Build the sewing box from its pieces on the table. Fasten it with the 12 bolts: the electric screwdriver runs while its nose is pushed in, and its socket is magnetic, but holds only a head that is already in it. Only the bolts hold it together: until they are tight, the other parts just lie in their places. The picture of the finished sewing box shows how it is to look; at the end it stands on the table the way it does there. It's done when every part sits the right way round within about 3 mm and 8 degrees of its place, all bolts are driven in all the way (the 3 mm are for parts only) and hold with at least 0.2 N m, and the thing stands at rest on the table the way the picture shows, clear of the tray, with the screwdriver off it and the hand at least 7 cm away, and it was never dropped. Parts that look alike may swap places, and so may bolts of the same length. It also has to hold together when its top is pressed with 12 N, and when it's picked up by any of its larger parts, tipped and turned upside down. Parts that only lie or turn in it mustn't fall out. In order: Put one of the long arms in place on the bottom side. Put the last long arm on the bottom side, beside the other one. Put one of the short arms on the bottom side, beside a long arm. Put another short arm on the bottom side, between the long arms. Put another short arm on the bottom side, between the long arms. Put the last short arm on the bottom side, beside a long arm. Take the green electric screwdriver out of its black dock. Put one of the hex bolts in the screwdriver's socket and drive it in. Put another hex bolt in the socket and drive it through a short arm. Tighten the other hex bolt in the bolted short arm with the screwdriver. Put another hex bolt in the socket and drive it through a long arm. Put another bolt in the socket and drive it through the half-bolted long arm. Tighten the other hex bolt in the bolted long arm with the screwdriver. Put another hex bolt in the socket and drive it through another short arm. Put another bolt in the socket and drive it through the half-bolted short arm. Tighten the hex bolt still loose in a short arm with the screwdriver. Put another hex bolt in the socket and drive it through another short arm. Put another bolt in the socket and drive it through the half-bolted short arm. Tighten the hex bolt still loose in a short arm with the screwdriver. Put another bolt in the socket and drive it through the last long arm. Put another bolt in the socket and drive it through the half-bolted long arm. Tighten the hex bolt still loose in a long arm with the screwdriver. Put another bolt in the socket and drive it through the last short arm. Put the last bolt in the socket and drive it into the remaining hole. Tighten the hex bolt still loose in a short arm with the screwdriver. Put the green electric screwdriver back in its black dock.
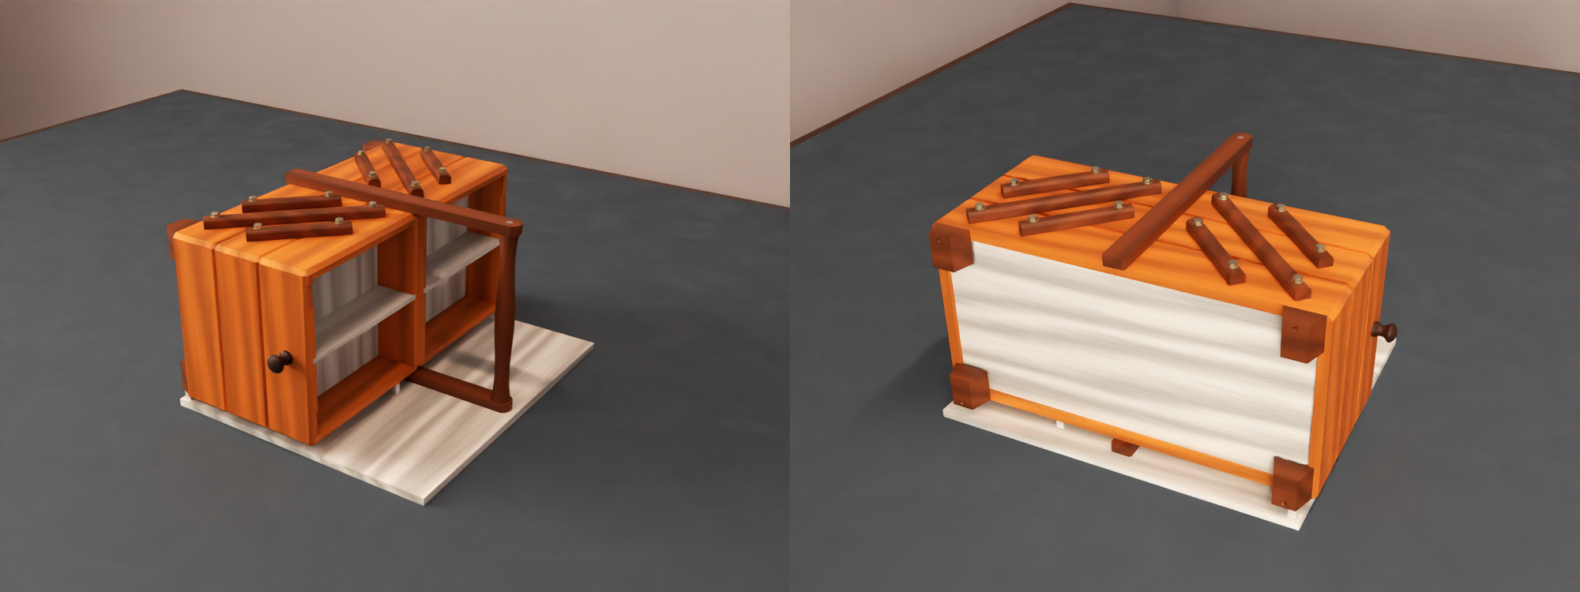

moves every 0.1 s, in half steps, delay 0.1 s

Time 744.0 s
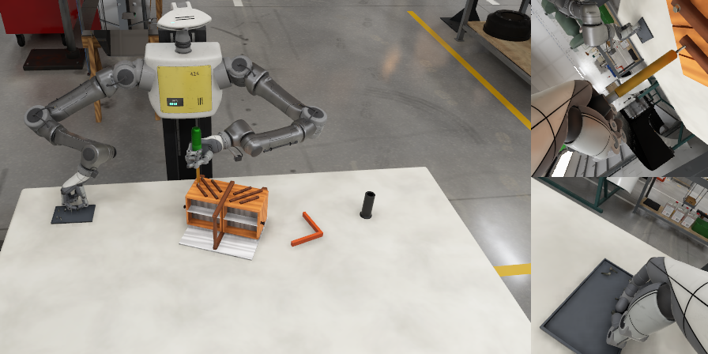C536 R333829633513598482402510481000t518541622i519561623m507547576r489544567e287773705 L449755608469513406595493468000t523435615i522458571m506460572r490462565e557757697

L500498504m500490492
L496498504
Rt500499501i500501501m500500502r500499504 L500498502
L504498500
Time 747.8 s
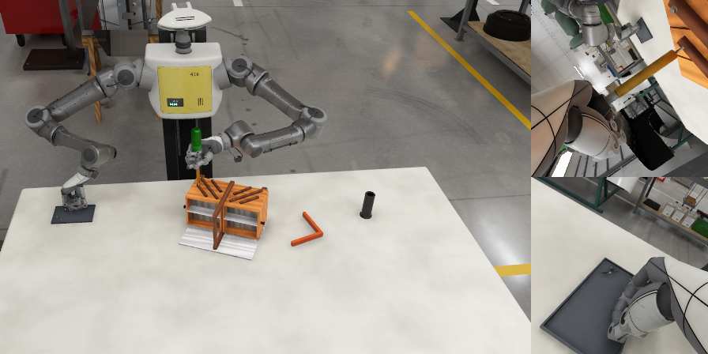C536 R334830633513597482402510481000t519546622i519557623m507547573r489544565e287774705 L449756608469513406595493468000t523435615i522458571m506460572r489462565e557757697

Rt500503499i500498499m500501500
hold
Rm500500501r500500501 Lr499491492
Rm500500501
Rt500502499i500498500m500500502
Rr500500501 Li500493490
hold
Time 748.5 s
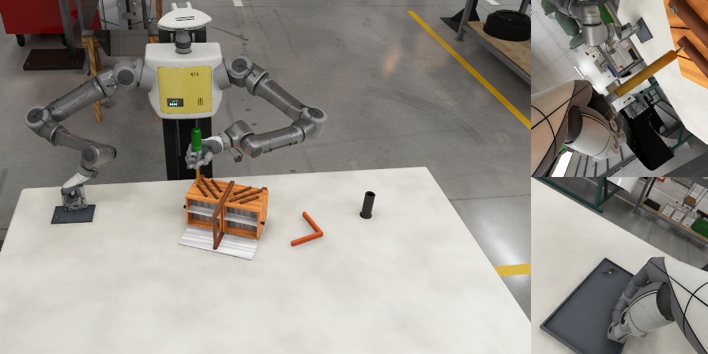C536 R334830634513597482402510481000t519545622i519557623m507547574r489544565e287774706 L449756608469512406595493468000t523435615i522458571m506460572r489462565e557757697

L502500504m501490492
Rr500500501 L502502504
L502502504
L500502504
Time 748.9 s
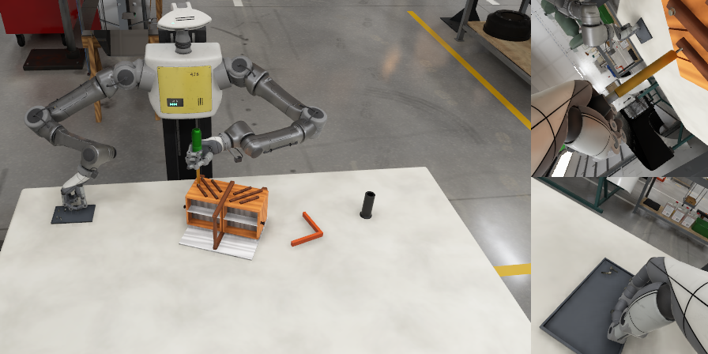C536 R334830633513597482402510481000t519545622i519557623m507547574r489544566e287774706 L449756608469512406595493468000t523435615i522458571m506460572r490462565e557757697

L500502502m500490492
L498502502
L496500502r500491493
L496498500
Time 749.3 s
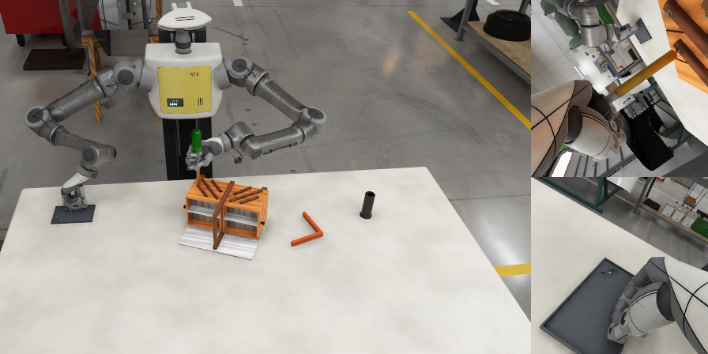C536 R334830634513597482402510481000t519545622i519557624m507547574r489544567e287774706 L449757608469513406595493468000t523435615i522458571m506460572r490462565e557758697

L496498500
L500498502
Ri500499500 L504498504
Rt500503499 L504498504
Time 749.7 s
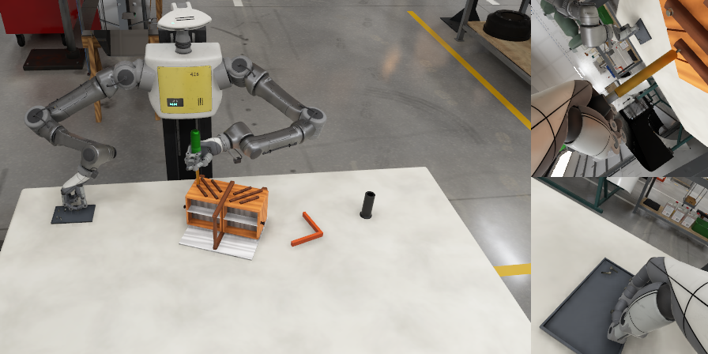C536 R334830634513597482402510481000t519545622i519557624m507547574r489544567e287774705 L449757607469513406595492468000t523435615i522458571m506460572r490462565e557758697

L504498504r499491493
L504498504
L504500504m499490492
L500500504i501493489
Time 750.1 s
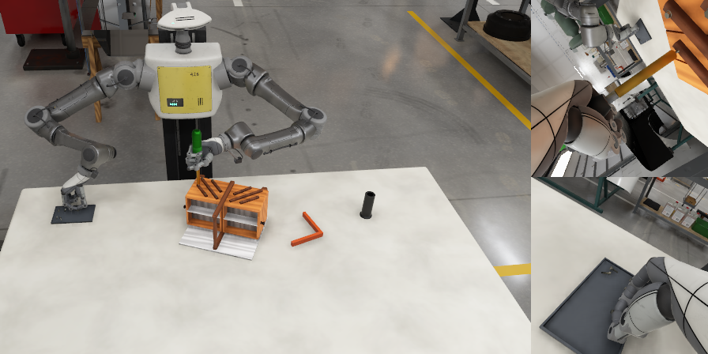C536 R333830634513597482402510481000t519545623i519557624m507547574r489544567e287774706 L449757608470513406595493468000t523435615i522458571m506460572r490462565e557758697

L496500502
Lm500490492
hold
Lr499491493
